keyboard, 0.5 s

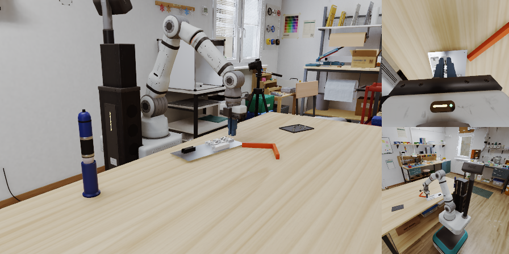R 176 341 1209, 0 100 0, 65 0 -76, 6. Base. Camera 1147, 0 25 97, 100 0 0

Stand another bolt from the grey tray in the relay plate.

> a2 f10 e1 x6
